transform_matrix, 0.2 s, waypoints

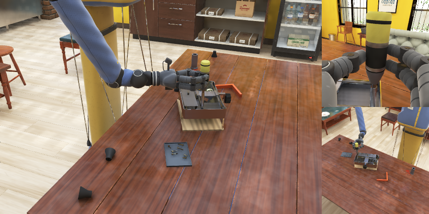R 626 -475 244, 92 40 0, 40 -92 0, 31, tips 0 -26 176, 15 27 178, -15 27 177. Base. Camera 869 -1639 757, -30 82 -48, 94 35 1
matrix: 0.001 0.403 0.915 0.626 0.004 -0.915 0.403 -0.475 1.000 0.004 -0.002 0.244; gripper: 0.031; thumb: 0.000 -0.026 0.176; index: 0.015 0.027 0.178; middle: -0.015 0.027 0.177
base: 0.000 0.000 0.000

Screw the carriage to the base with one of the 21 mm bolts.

matrix: 0.001 0.403 0.915 0.625 0.004 -0.915 0.403 -0.474 1.000 0.003 -0.003 0.242; gripper: 0.016; thumb: 0.000 -0.006 0.168; index: 0.015 0.010 0.172; middle: -0.015 0.011 0.172
